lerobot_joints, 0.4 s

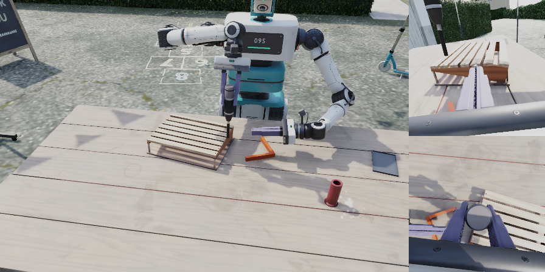R joints 102 28 -80 99 -97 98 -106, 518 -97 279, 36 -1 -93, -7 -100 -1, 36. L joints 24 35 -40 90 -55 59 -88, 434 10 100, 0 -99 -11, -100 0 0, 2. Torso joints 320. Base. Camera 1634 -20 875, -82 -13 -56, -15 99 0
{"right_j1.pos": 102.1, "right_j2.pos": 27.8, "right_j3.pos": -80.2, "right_j4.pos": 99.4, "right_j5.pos": -97.1, "right_j6.pos": 97.6, "right_j7.pos": -105.7, "right_grip.pos": 28, "left_j1.pos": 24.1, "left_j2.pos": 35.3, "left_j3.pos": -39.6, "left_j4.pos": 89.6, "left_j5.pos": -54.8, "left_j6.pos": 58.7, "left_j7.pos": -87.9, "left_grip.pos": 1, "t1.pos": 320.0, "forward.pos": 0.0, "left.pos": 0.0, "turn_left.pos": 0.0}

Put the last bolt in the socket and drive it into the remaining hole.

{"right_j1.pos": 104.5, "right_j2.pos": 20.5, "right_j3.pos": -77.0, "right_j4.pos": 103.1, "right_j5.pos": -92.4, "right_j6.pos": 98.7, "right_j7.pos": -107.0, "right_grip.pos": 16, "left_j1.pos": 24.0, "left_j2.pos": 35.3, "left_j3.pos": -39.6, "left_j4.pos": 89.6, "left_j5.pos": -54.8, "left_j6.pos": 58.6, "left_j7.pos": -87.9, "left_grip.pos": 0, "t1.pos": 320.2, "forward.pos": -0.1, "left.pos": 0.0, "turn_left.pos": 0.0}
